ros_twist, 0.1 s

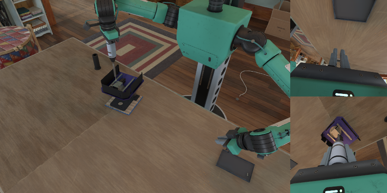R 573 -240 353, 0 0 -100, -35 -94 0, 36. L 510 348 107, -12 -65 -75, 99 -5 -12, 9. Base. Camera 1095 444 883, -52 -48 -70, -66 75 -2

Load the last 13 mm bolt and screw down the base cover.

right_twist: {linear: {x: 0.000, y: 0.000, z: 0.000}, angular: {x: 0.00, y: 0.00, z: 0.00}}
right_gripper: {position: 0.026}
left_twist: {linear: {x: -0.012, y: 0.126, z: -0.023}, angular: {x: 0.15, y: -0.78, z: -0.88}}
left_gripper: {position: 0.010}
cmd_vel: {linear: {x: 0.000, y: 0.000}, angular: {z: 0.00}}
